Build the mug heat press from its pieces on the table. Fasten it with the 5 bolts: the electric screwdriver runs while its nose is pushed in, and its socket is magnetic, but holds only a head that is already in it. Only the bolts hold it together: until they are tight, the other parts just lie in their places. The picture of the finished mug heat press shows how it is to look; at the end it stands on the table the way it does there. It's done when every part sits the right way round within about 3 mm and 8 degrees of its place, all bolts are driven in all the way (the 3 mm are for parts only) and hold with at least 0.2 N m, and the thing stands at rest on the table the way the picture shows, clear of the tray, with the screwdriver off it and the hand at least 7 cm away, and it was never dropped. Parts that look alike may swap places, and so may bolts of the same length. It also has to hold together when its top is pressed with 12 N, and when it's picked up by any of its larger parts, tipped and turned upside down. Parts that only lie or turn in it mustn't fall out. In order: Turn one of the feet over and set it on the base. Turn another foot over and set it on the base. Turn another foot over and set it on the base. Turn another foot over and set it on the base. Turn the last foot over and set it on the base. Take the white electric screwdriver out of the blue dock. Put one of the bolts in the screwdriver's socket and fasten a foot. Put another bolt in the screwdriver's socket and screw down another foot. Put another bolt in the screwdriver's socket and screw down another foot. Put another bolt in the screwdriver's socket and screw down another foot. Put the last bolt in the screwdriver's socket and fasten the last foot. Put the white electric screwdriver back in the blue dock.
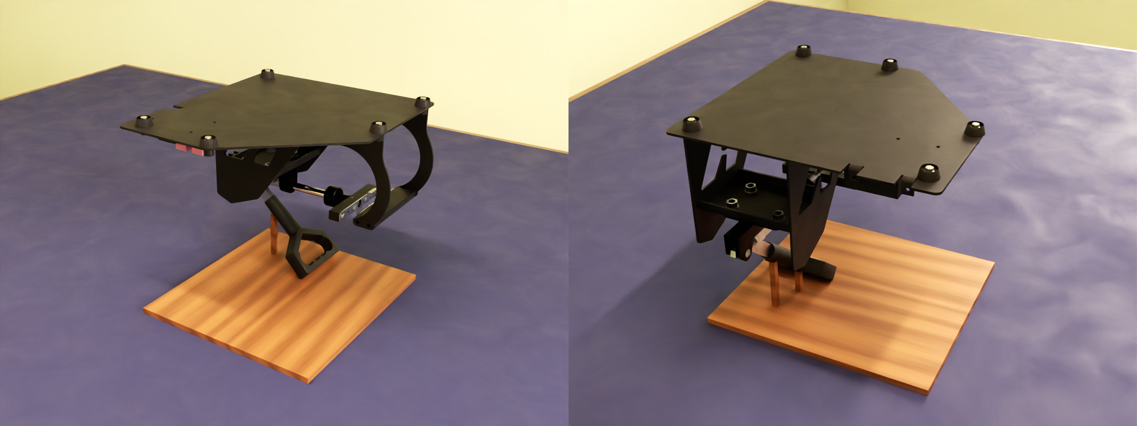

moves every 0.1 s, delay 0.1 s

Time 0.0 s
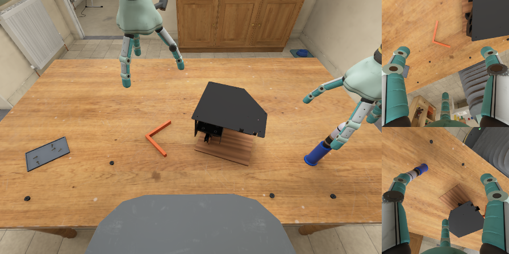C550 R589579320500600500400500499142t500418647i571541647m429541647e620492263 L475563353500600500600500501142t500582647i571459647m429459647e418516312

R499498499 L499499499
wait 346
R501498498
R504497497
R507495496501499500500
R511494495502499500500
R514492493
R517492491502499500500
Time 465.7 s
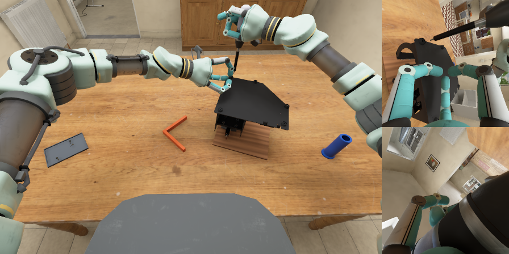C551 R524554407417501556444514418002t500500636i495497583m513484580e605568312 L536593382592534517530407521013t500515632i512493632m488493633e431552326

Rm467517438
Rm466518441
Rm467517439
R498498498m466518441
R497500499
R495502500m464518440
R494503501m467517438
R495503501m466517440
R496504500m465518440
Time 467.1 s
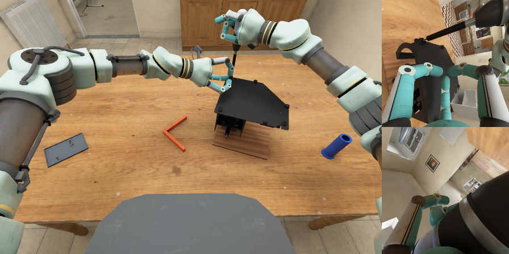C551 R523557408417501556444514418002t500500636i495497583m513484580e604570313 L536593382592534517530407521013t500515632i512493632m488493633e431552326

R499500498m466518441
Rm466518440
R499499498m466518441
R498500498i514521439m465518441
Ri515521440m466519440
R499501498m466518441
R499498498m466519440
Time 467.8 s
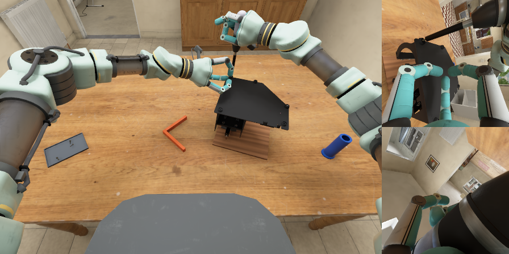C551 R522560405417501556445514418002t500500636i495497583m513484580e603572310 L536595379592534518530407521013t500515632i512493632m488493633e431555323

Rm466518441
Ri514521439
Rm465518440
Rm466519441
Ri515521440m466518441
Rm467517438
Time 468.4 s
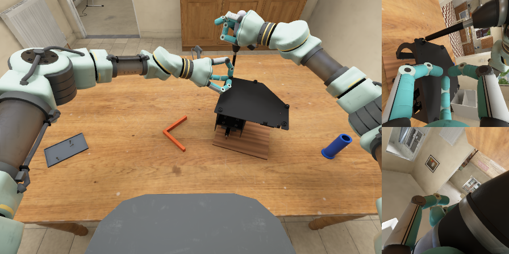C551 R522560405417501556445514418002t500500636i495497583m513484580e603572310 L536595379592534517530407521013t500515632i512493632m488493633e431555323

Rm466519440
Rm465518440
Rm466518441
Ri514521439m465518440
Ri515521441m465519441
Ri515521440m467517438
Rm466519440
Ri514521439m464518440
Rm467517438
Ri515521440m466518441
Rm465518440
Rm466519440
Rm466518441
Ri514521439m467517438
Ri515521440m464518441
Rm467517438
Rm466519440
Ri514521439m466519441
Ri515521441m466518441
Ri515521440m467517438
Rm466519440
Ri514521439m464518440
R499497498i515521441m467517438
R499495498i515521440m466518441
R499495499m465518441
R499494499i514521439m466519440
R499496498i515521440m464518440
R499498497m467517438
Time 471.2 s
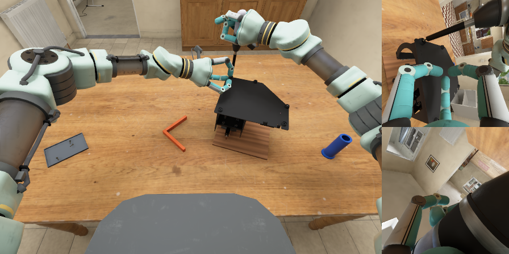C551 R523557408417501556444514418002t500500636i495497583m513484580e603570313 L536593382592534517530407521013t500515632i512493632m488493633e431552326

R499500497i514521439m466518441
Ri515521440m465518440
R499500498m466519441
R499500498i514521439m466518441
R499501498i515521440m467517438
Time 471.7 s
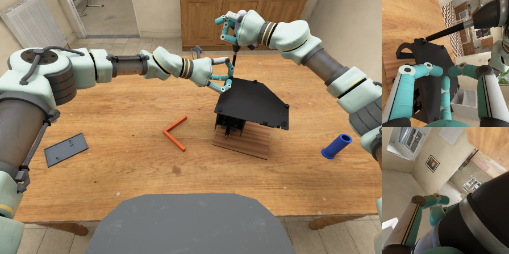C551 R523557408417501556444514418002t500500636i495497583m513484580e604570313 L536593382592534517530407521013t500515632i512493632m488493633e431552326

Rm466517440
R499500498i514521439m465518440
Ri515521440m466519441
R499499498m466518441
R499499498i514521439m467517438
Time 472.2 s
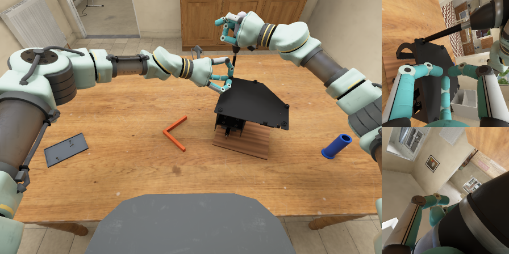C551 R523558408417501556444514418002t500500636i495497583m513484580e604571312 L536593382592534517530407521013t500515632i512493632m488493633e431552326

R499500498i515521441m466519441
Ri515521440m465518440
R499500499i514521439m466518440
R498500499i515521441m466518441
Ri515521440m467517438
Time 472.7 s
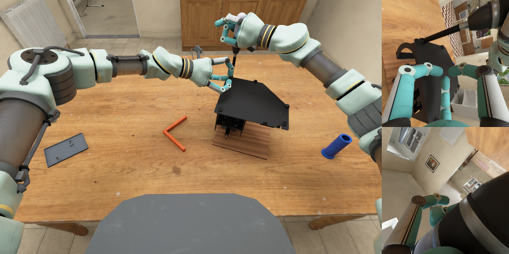C551 R523559408417501556444514418002t500500636i495497583m513484580e604571312 L536593382592534517530407521013t500515632i512493632m488493633e431552326

R499500498i514521439m466519440
Ri515521440m464518440
R500501498m467517438
R500502499i514521439m466518441
R499498498i515521441m465518441
Ri515521440m466519440
Ri514521439m464518440
Ri515521441m467517438
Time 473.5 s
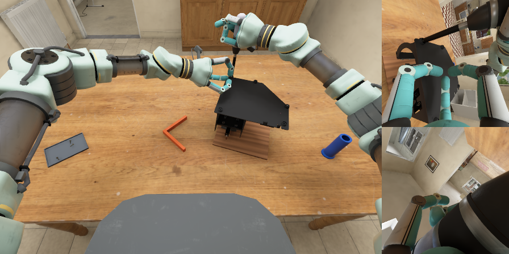C551 R522562405417501556445514418002t500500636i495497583m513484580e603573310 L536595379592534518530407521013t500515632i512493632m488493633e431555323

Ri515521440m466518441
Ri514521439m465518440
Ri515521441m466519441
Ri515521440m466518441
Ri514521439m467517438
Ri515521441m466517440
Ri515521440m465518440
Ri514521439m466519441
Ri515521441m466518441
Ri515521440m467517438
Ri514521439m466518441
Ri515521441m467517439
Ri515521440m466518441
Ri514521439
Ri515521441m464518440
Ri515521440m467517438
Ri514521439m466517440
Ri515521441m466518441
Ri515521440m466519440
R499498499i514521439m464518440
Ri515521441m466519441
Ri515521440m464518440
Ri514521439m467517439
Ri515521441m464518441
Ri515521440m466519441
R499497498i514521439m466518441
R499495498i515521441m467517439
Ri515521440m466518441
R499495497i514521439m465518440
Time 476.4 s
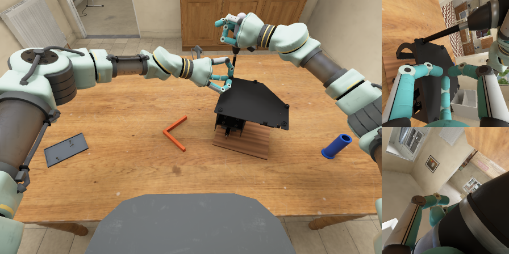C551 R522561405417501556445514418002t500500636i495497583m513484580e603573310 L536595379592534518530407521013t500515632i512493632m488493633e431555323

Ri515521441m466518441
Ri515521440m465518440
R499499498i514521439m464518441
R499500498i515521441m467517438
R499501499i515521440m466518441
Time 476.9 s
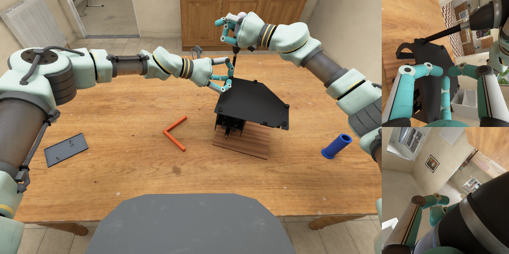C551 R523559408417501556444514418002t500500636i495497583m513484580e604571312 L536593382592534517530407521013t500515632i512493632m488493633e431552326

Ri514521439m465518440
R499500498i515521441m466519441
Ri515521440m464518440
R499500498i514521439m466518441
Ri515521441m464518440
R499498498i515521440m465519441
Ri514521439m467517439
R499498498i515521441m466519441
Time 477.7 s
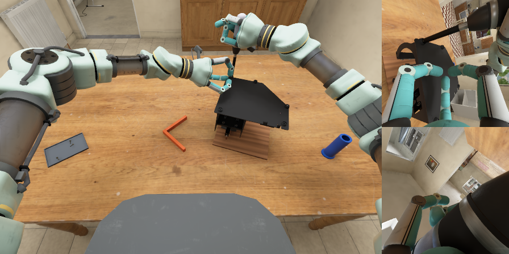C551 R522562405417501556445514418002t500500636i495497583m513484580e603573310 L536595379592534518530407521013t500515632i512493632m488493633e431555323

Ri515521440m464518440
Ri514521439m465519441
Ri515521441m466518441
Ri515521440m467517438
Ri514521439m466518441
Ri515521441m467517438
Ri515521440m466518441
Ri514521439m466518440
Ri515521441m466518441
Ri515521440m465518441
Ri514521439m466518441
Ri515521441m465518440
Ri515521440m467517438
Ri514521439m465518440
Ri515521441m467517438
Ri515521440m466518441
Ri514521439m466519441
Ri515521441m464518440
Ri515521440m467517438
Ri514521439m466518441
Ri515521441m467517438
Ri515521440m464518441
Ri514521439m467517438
Ri515521441m464518441
Ri515521440m467517438
Ri514521439m466519440
Ri515521441m466519441
R499497499i515521440m466518441
R499496499i514521439m467517438
R499495498i515521441m466519440
Ri515521440m465518440
R499497498i514521439m466519441
R499499498i515521441m465518440
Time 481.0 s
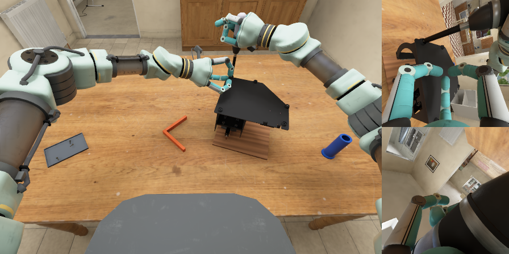C551 R523559408417501556444514418002t500500636i495497583m513484580e604571312 L536593382592534517530407521013t500515632i512493632m488493633e431552326

R498500498i515521440m466519441
R498500498i514521439m465518440
R498500498i515521441m466519441
R499500498i515521440m465518441
R499501498i514521439m466517440
R499498498i515521441m465518440
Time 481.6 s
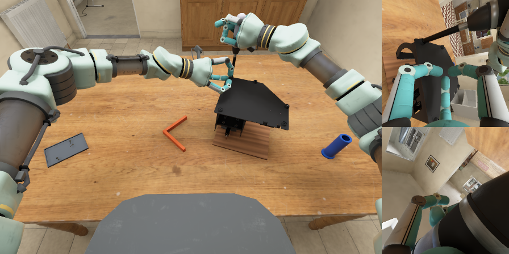C551 R522562405417501556445514418002t500500636i495497583m513484580e603574310 L536595379592534518530407521013t500515632i512493632m488493633e431555323

Ri515521440m466518440
Ri514521439m464518441
Ri515521441m467517438
Ri515521440m466518441
Ri514521439m467517438
Ri515521441m466518441
Ri515521440m467517438
Ri514521439m466518441
Ri515521441m465518440
Ri515521440m466518441
Ri514521439m467517438
Ri515521441m466519441
Ri515521440m465518440
Ri514521439m466519441
Ri515521441m466518441
Ri515521440m466519441
Ri514521439m466518441
Ri515521441m466519441
Ri515521440m466518441
Ri514521439
Ri515521441m465518440
Ri515521440m466519441
Ri514521439m466518441
Ri515521441m467517438
Ri515521440m466518441
Ri514521439m467517439
Ri515521441m466518441
R499498499i515521440m467517439
R499497499i514521439m466518441
R499496499i515521441
R499495498i515521440m464518440
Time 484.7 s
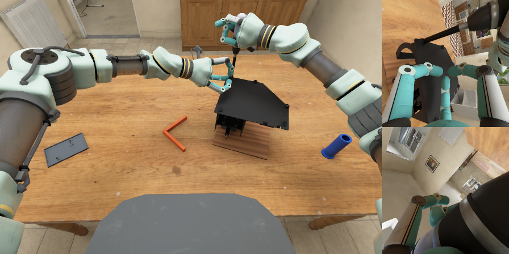C551 R522562405417501556445514418002t500500636i495497583m513484580e603573310 L536595379592534518530407521013t500515632i512493632m488493633e431555323

R499495498i514521439m467517438
Ri515521441m466517440
Ri515521440m466518441
R499498498i514521439m466519440
R499499498i515521441m465518440
Ri515521440m466519441
R498499498i514521439m465518440
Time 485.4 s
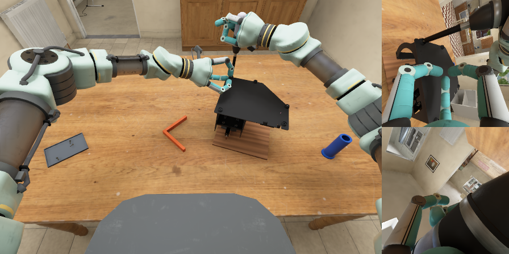C551 R523559408417501556444514418002t500500636i495497583m513484580e604571312 L536593382592534517530407521013t500515632i512493632m488493633e431552326

R498500498i515521441m466519441
R498500497i515521440m465518440
R499501497i514521439m466519441
Ri515521441m465518440
R499501498i515521440m466519441
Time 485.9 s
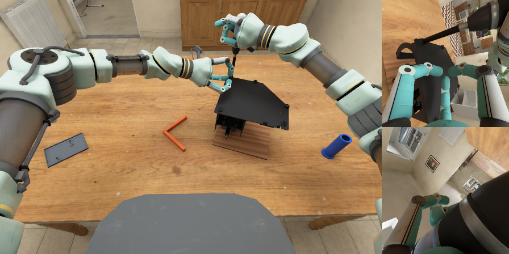C551 R523559407417501556444514418002t500500636i495497583m513484580e604571312 L536593382592534517530407521013t500515632i512493632m488493633e431552326

R499498498i514521439m465518440
R499498499i515521441m466519441
Ri515521440m465518440
Ri514521439m466519441
Ri515521441m465518440
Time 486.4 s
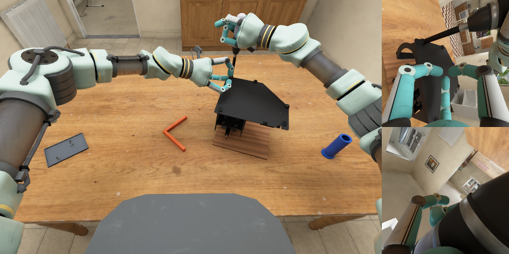C551 R522562405417501556445514418002t500500636i495497583m513484580e604573310 L536595379592534518530407521013t500515632i512493632m488493633e431555323

Ri515521440m466519441
Ri514521439m465518440
Ri515521441m466519441
Ri515521440m465518440
Ri514521439m466519441
Ri515521441m465518440
Ri515521440m466519441
Ri514521439m465518440
Ri515521441m466519441
Ri515521440m465518440
Ri514521439m466519441
Ri515521441m465518440
Ri515521440m466519441
Ri514521439m465518440
Ri515521441m466519441
Ri515521440m465518440
Ri514521439m466519441
Ri515521441m465518440
Ri515521440m466519441
Ri514521439m465518440
Ri515521441m466519441
Ri515521440m465518440
Ri514521439m466519441
Ri515521441m465518440
R499497499i515521440m466519441
R499496499i514521439m465518440
R500495499i515521441m466519441
Ri515521440m465518440
R501496498i514521439m466519441
Ri515521441m465518440
